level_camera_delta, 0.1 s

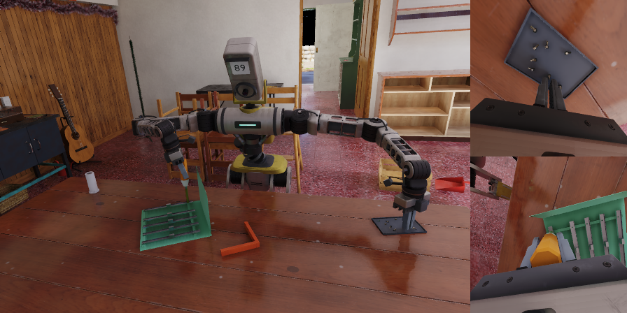R -241 510 1126, 26 96 6, 24 0 -97, 33. L 552 632 864, 0 100 0, 92 0 39, 5. Base. Camera 1417, -2 37 93, 100 6 0

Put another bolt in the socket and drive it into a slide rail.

R500499500500500500490 L500500500500500500502
